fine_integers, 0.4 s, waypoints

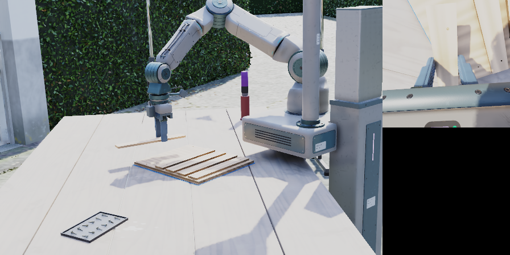R 339 439 78, 0 0 -100, -97 22 0, 37. Base. Camera -1156 1461 574, 77 -59 -25, -62 -78 -4
33943,43855,7843,-19561,24564,12,3697,0,0,0

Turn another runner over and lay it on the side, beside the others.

30438,38284,6441,-22900,21463,1,2713,4,0,1
